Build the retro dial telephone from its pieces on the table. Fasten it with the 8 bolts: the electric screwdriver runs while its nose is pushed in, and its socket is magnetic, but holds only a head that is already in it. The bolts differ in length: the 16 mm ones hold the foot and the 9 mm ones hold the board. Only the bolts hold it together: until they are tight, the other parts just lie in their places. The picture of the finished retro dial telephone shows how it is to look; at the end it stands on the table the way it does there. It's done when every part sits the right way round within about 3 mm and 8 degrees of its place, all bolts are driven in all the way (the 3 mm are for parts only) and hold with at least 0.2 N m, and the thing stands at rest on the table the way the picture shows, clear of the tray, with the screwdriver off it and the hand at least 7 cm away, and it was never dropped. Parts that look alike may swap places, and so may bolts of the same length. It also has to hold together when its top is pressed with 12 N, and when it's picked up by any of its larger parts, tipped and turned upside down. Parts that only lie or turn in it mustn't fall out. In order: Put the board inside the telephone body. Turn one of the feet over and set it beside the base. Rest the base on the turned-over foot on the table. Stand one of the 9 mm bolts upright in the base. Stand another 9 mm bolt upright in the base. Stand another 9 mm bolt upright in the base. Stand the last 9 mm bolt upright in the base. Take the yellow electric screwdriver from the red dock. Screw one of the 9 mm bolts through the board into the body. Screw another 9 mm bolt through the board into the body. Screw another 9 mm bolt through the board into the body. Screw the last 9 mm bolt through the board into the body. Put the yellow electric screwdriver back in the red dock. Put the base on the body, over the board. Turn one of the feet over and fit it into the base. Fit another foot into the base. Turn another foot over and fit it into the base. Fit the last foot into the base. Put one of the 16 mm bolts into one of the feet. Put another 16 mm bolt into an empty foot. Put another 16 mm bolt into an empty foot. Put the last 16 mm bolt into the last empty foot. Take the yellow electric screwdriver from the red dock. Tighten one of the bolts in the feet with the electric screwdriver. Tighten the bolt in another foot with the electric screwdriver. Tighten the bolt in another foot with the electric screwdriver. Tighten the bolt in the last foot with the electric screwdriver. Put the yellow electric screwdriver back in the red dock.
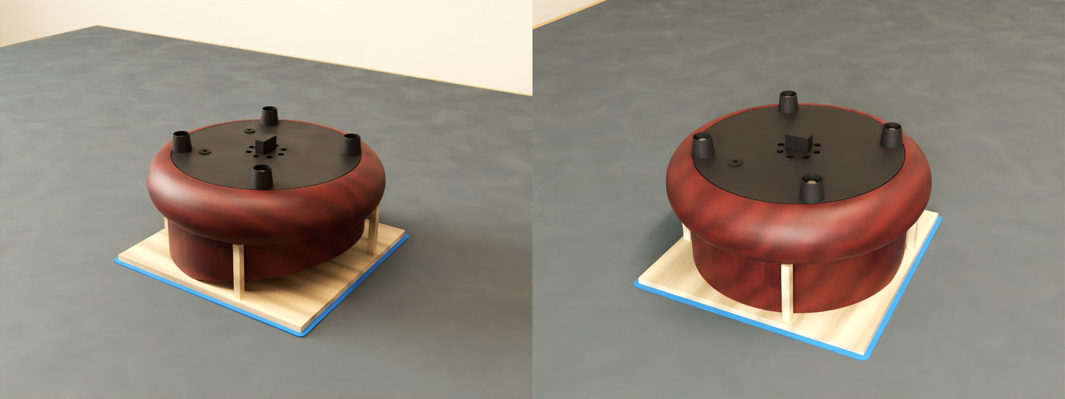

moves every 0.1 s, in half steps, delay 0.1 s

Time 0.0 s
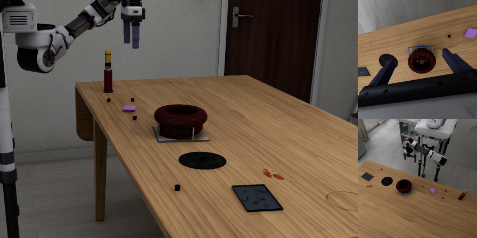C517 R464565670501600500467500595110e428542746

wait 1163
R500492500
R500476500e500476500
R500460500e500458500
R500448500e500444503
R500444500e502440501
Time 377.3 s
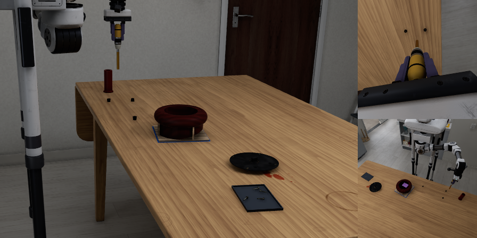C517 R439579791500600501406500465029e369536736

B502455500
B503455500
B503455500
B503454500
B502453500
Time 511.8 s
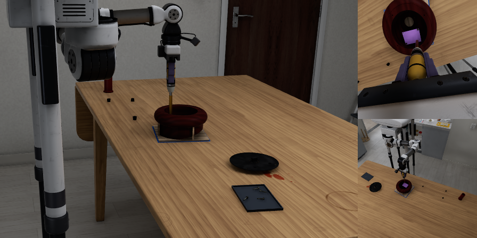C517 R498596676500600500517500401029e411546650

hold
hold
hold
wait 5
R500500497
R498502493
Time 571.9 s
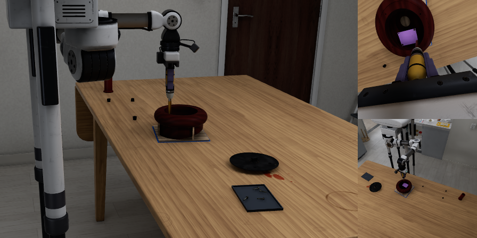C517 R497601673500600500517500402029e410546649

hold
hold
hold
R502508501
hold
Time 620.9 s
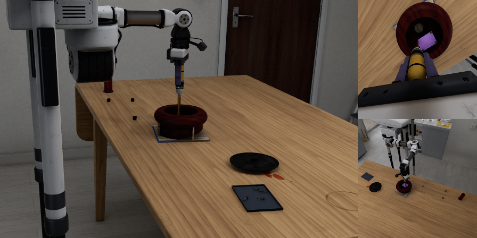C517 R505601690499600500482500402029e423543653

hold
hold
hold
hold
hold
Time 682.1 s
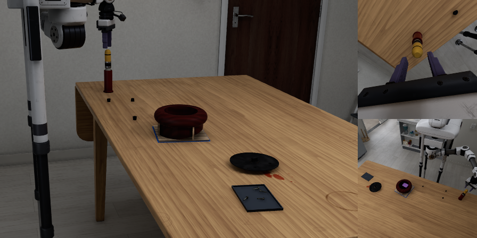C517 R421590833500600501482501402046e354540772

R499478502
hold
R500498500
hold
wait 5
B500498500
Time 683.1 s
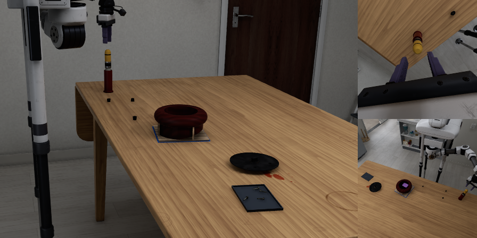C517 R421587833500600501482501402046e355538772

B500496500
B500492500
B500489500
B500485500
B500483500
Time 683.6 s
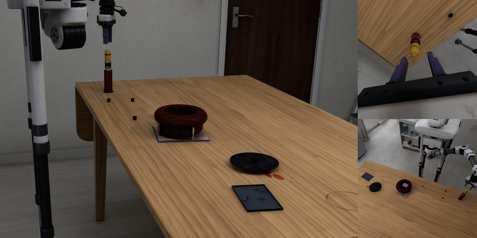C517 R423587829500600501482500402046e356538768

B500480500
B500477500
B499473500
B499471500
B500469500
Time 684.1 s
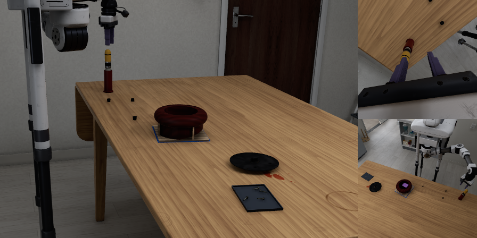C517 R427587817500600501482501402046e360538755

B500467501
B500464501
B500462500
B500460500
B499459500
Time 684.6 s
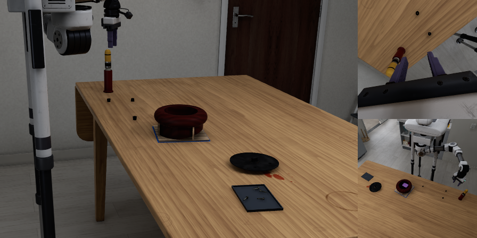C517 R433587798500600501482501402046e367538737

B499458500
B499456500
B500455500
B500454500
B500454500
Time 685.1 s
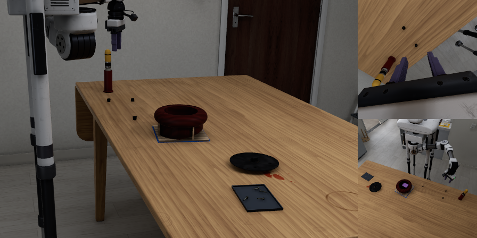C517 R440587776500600501482501402046e374538715

B499454501
B499454501
B500454500
B500454500
B500455500
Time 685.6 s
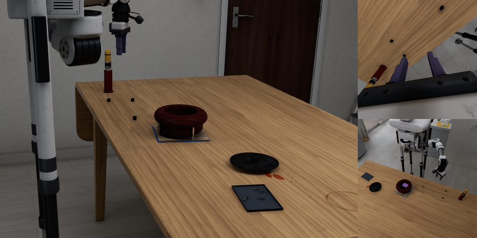C517 R448587753500600501482501402046e382538691

B499456500
B499457500
B500459501
B500460501
B500462500
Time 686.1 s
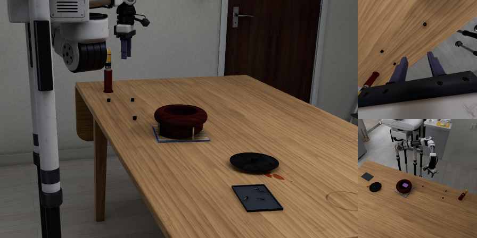C517 R455587732500600501482501402046e389538670

B499464500
B500466500
B500468500
B500470500
B499473500
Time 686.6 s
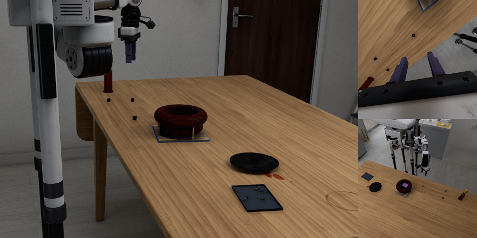C517 R460587715500600501482501402046e394538653

B500476500
B500479500
B500482500
B500485500
B500488500
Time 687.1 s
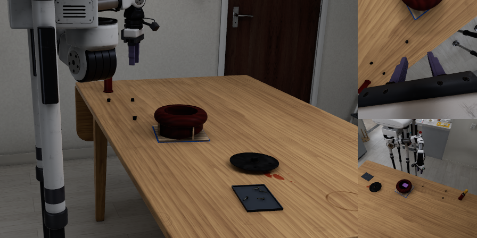C517 R464587704500600501482501402046e398538643

B500491500
B500495500
hold
hold
hold
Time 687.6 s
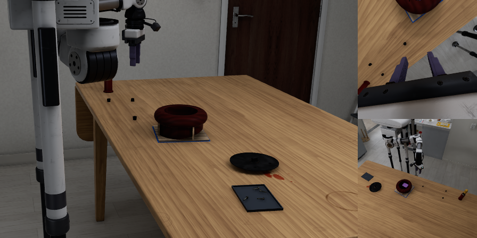C517 R465587702500600501482501402046e399538641

hold
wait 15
R500500500500500500503
R505502494
R512506486500498500494
R528512474500494500500
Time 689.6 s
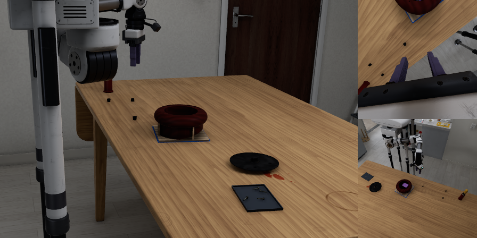C517 R466588701500600501483501402049e399538641

R545518460500490500485
R560522446500486500500
R569526435500484500495
R577530429500484500500
R580532426500484500497
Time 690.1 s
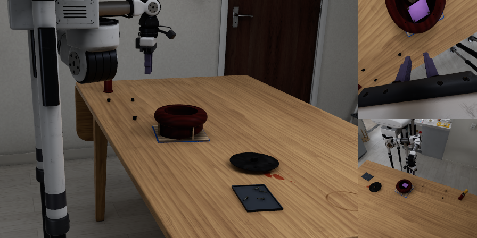C517 R482594686500600501495501400029e402538643

R577532426500484500500
R573532428498484499500
R571532430498484499500
R573530431498484499500
R576530431500484500500
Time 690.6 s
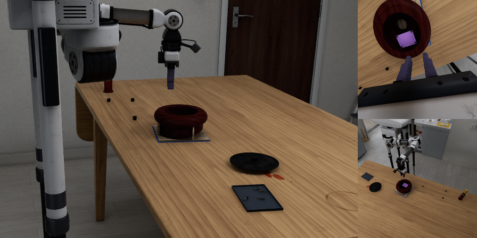C517 R502602667500600501510501401026e414539649

R576532433500484500503
R576532433500484500500
R576532433498484499500
R576532431498484499500
R576532428500484500503
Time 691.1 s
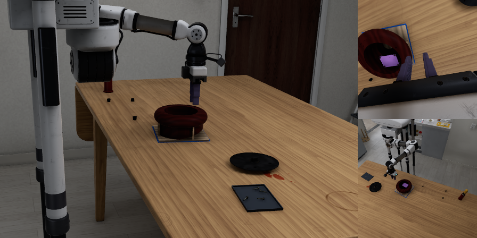C517 R523611650500600500525500403029e433540655

R576532428500484500495
R574532429500484500500
R574530432500484497500
R575528435501484498500
R576528433500484500500e593524493
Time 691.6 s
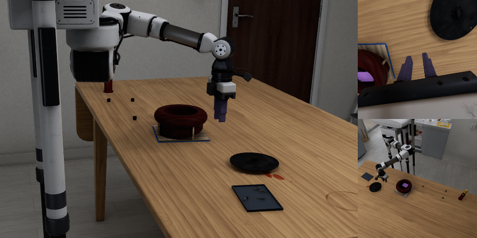C517 R543619631500600501539501408024e458543657

R576530431500484500500
R576530431500484497500
R574530432500484497500
R564532441500486500500
R549534455500490500500
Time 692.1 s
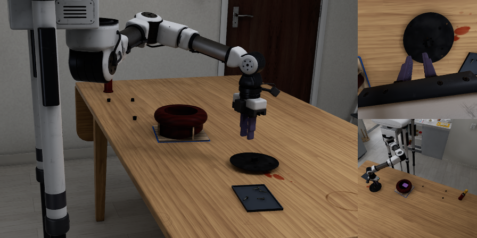C517 R563628614500600500552500415024e483549651

R529532472
R509526487
R500518497
hold
R500500500500498500500
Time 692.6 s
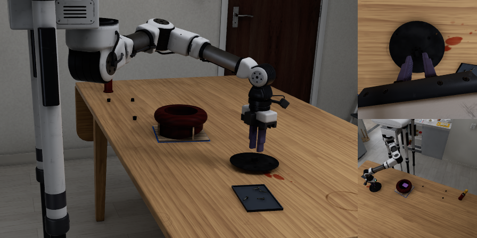C517 R566634610500600500554500416024e488553650

hold
R500500500
hold
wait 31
R498504499
R497512500
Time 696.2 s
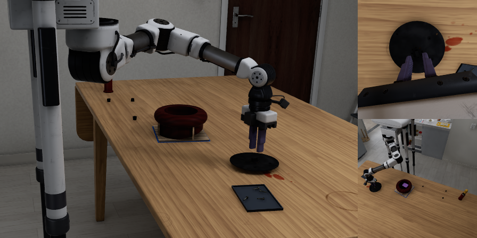C517 R566634610500600500554500416024e488553650

R497524500
R497536500
R498540499
R500532500
R500518500
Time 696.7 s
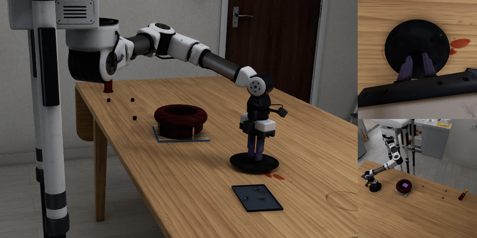C517 R566642610500600500554500416024e488557649

hold
hold
R500500500500502500476
hold
hold
hold
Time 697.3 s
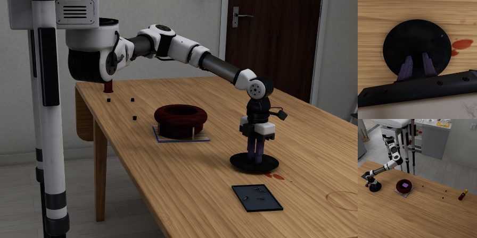C517 R566643610500600500554500416024e488557649

hold
hold
hold
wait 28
R500498500
R500488500
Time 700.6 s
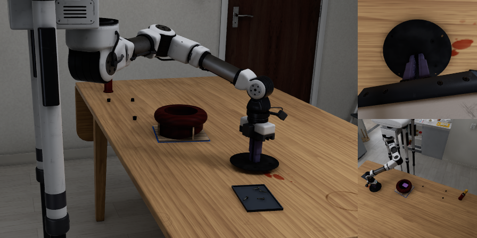C517 R565643610500600500554500416007e488557649

R499474502
R492458509501506498500
R485446521500514500500
R474444533500524500500
R468446541500532500500
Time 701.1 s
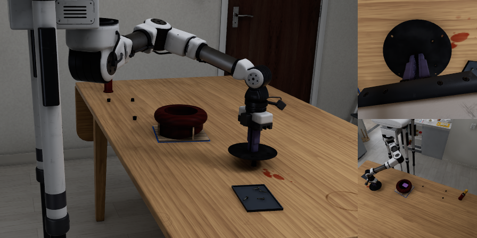C517 R562632614500600500545500411007e483551652

R464448545500536500500
R462450547500538500500
R461456548500538500500
R461462548499538502500
R461470548499536502500
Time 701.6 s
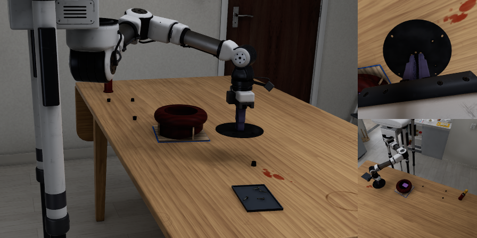C517 R552620626500600500512500401007e467544655

R464474548500536500500
R464480548502538501500
R464486548502538501500
R464488548500538500500
R464490548500536500500
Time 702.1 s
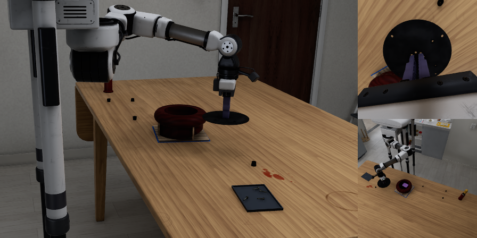C517 R542615639500600500477500403007e454543657

R463494550500536500500
R463498550500538500500
R461498551500538500500
R463498550500536500500
R463500550500536500500
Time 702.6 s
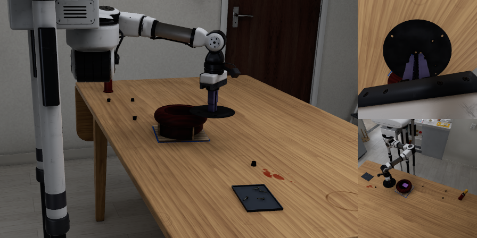C517 R532615652500600500446500416007e442544657

R463500550500538500500
R463500550500538500500
R463498550502536501500
R461498548502536501500
R462498547500538500500
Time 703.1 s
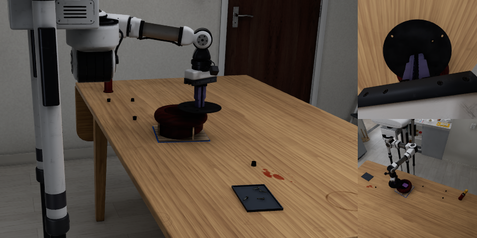C517 R521615665500600501420500439007e432546656

R462500547500538500500
R461502545500538500500
R461502545500536500500
R464502545500536500500
R469504542502532501500
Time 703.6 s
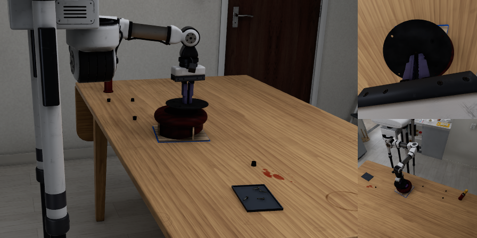C517 R511615677500600500405500470007e424548655

R474506533502526501500
R483512520500516500500
R492514509
hold
hold
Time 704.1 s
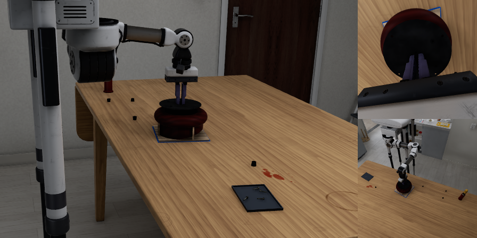C517 R507618682500600501402500483007e422550654

R501498498
hold
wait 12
R500502500500502500500
R502508501
R503514500
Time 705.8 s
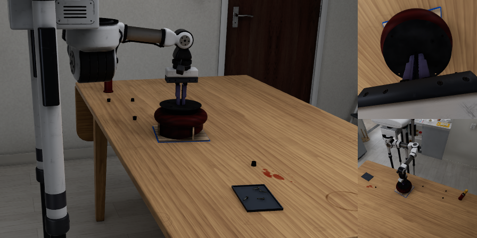C517 R507619682500600501401500483007e422551654

R501516498
R500516500500502500500
R500512500
R501506498e499512502
R501502498
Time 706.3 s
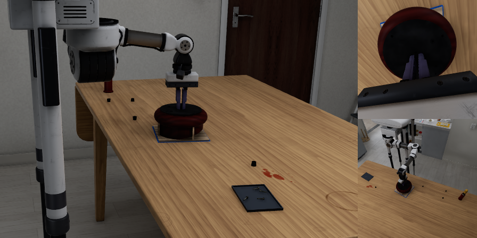C517 R508623682500600500401500484007e422553655

hold
hold
hold
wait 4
R499498502
R500496503500498500500
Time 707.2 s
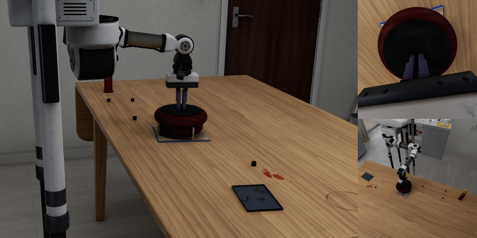C517 R508623682500600501401500484007e422554655

hold
R500498500
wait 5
R500500500500500500508
R500502500
R500504500
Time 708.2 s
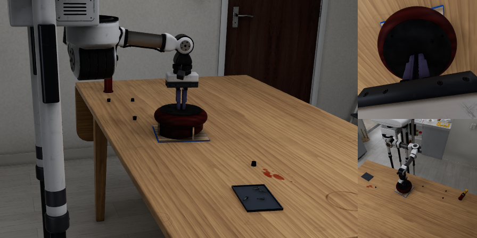C517 R508623682500600501401500483007e422554655

R500504500
R500504500
R500504500
hold
R500506497
R501504496
R503504497
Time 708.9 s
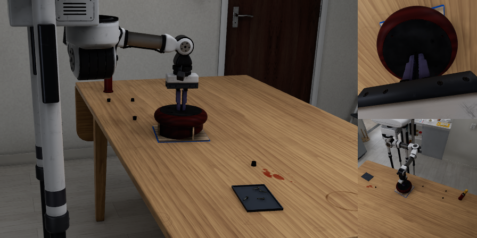C517 R508624682500600501401500483008e422554655

R506504500
R506504502
R503504505
R502504507
R499504507
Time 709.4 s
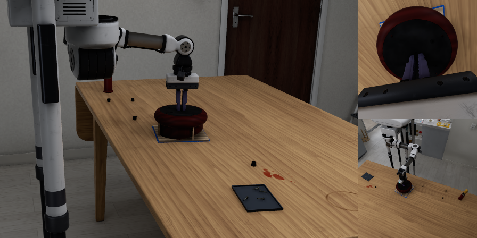C517 R508624682499600500401499483008e423554655

R496504505
R495504503
R496504499
R495504496
R500504494
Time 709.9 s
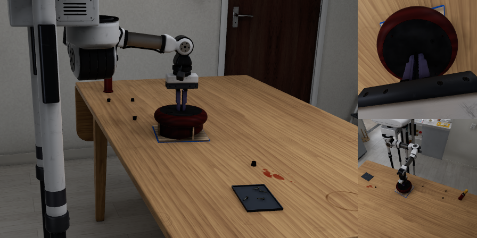C517 R508624682500600500401500483008e422554655

R501504496
R503504497
R506504500
R504504501
R502504504
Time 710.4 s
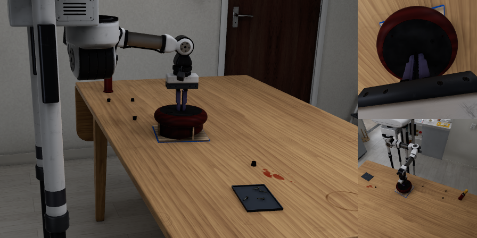C517 R508624682499600501401500483008e423554655

hold
R499504504
R499504502
hold
hold
R500504500
